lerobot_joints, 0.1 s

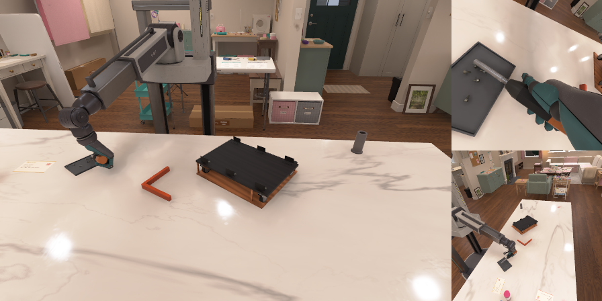R joints 12 75 203 10 -84 -151, 683 -118 15, 35 -23 -91, -64 65 -41, 0, tips 64 97 78, 21 43 87, 5 34 80, -11 32 75, -28 39 72. Torso joints 685. Base. Camera 1408 440 573, -85 -8 -52, -9 100 -1
{"j1.pos": 11.7, "j2.pos": 74.7, "j3.pos": 202.7, "j4.pos": 10.4, "j5.pos": -83.6, "j6.pos": -150.8, "grip.pos": 0, "thumb_x.pos": 63.6, "thumb_y.pos": 96.8, "thumb_z.pos": 78.4, "index_x.pos": 21.2, "index_y.pos": 42.5, "index_z.pos": 86.6, "middle_x.pos": 4.9, "middle_y.pos": 34.3, "middle_z.pos": 79.5, "ring_x.pos": -10.8, "ring_y.pos": 31.7, "ring_z.pos": 74.6, "little_x.pos": -27.9, "little_y.pos": 38.8, "little_z.pos": 71.7, "t1.pos": 685.1, "forward.pos": 0.0, "left.pos": 0.0, "turn_left.pos": 0.0}

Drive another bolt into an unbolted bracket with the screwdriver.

{"j1.pos": 12.0, "j2.pos": 74.8, "j3.pos": 206.5, "j4.pos": 10.0, "j5.pos": -83.5, "j6.pos": -149.6, "grip.pos": 0, "thumb_x.pos": 64.2, "thumb_y.pos": 95.5, "thumb_z.pos": 79.8, "index_x.pos": 21.3, "index_y.pos": 41.3, "index_z.pos": 81.9, "middle_x.pos": 5.0, "middle_y.pos": 34.4, "middle_z.pos": 73.7, "ring_x.pos": -10.8, "ring_y.pos": 32.1, "ring_z.pos": 68.9, "little_x.pos": -27.9, "little_y.pos": 38.3, "little_z.pos": 69.1, "t1.pos": 685.2, "forward.pos": 0.0, "left.pos": 0.0, "turn_left.pos": 0.0}
